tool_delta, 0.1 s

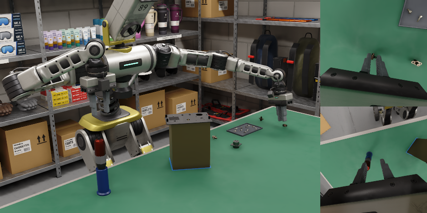R -215 388 1228, 0 100 0, 75 0 66, 38. L 561 619 1724, 10 98 -16, -52 19 83, 16. Base. Camera 1420, -1 30 95, 100 4 0

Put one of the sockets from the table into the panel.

L499500501 B500500500
